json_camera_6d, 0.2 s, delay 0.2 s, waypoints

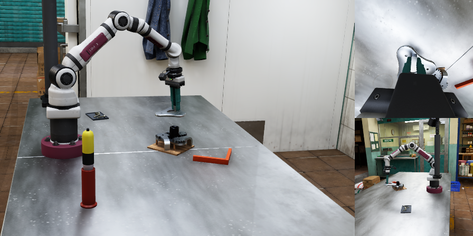R -6 -48 1995, 4 94 33, 74 19 -65, 13. Camera 1391, 4 -96 -28
{"arm": {"position": [-0.006, -0.048, 1.995], "rotation": [0.672, -0.270, 0.689, 0.739, 0.190, -0.646], "gripper": 0.013}}

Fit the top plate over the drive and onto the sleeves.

{"arm": {"position": [-0.001, -0.050, 1.968], "rotation": [0.433, -0.309, 0.847, 0.900, 0.099, -0.425], "gripper": 0.000}}
